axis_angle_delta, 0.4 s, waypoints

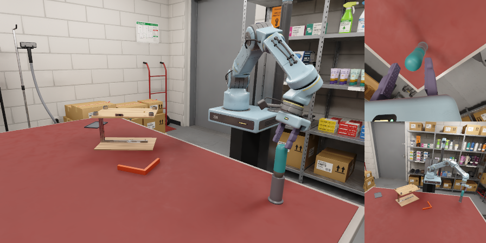R 513 471 206, 30 -18 -94, -51 -86 0, 50. Base. Camera 1221 785 450, -66 -71 -26, -73 68 1

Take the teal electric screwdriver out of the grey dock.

position: 0.6 0.9 -5.4; rotation: 0.68 0.73 0.00 0.5; gripper: 4.7
